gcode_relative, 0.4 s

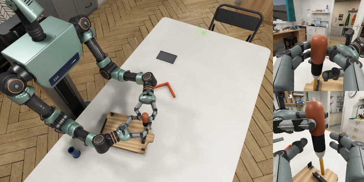R 638 -25 238, 54 84 0, 84 -54 0, 49, tips 0 -34 146, 12 33 146, -12 33 146. L 640 -17 280, 39 -92 1, -92 -39 0, 26, tips 0 22 144, 12 -21 146, -12 -22 146. Base. Camera 832 -345 1088, -32 46 -83, 86 51 -5

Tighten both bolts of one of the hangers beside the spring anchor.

T1 G91 G1 X0.0 Y0.0 Z0.0 A0.0 B0.0 C0.0 S49.6
T2 G91 G1 X0.0 Y0.0 Z0.0 A0.0 B0.0 C0.0 S11.3
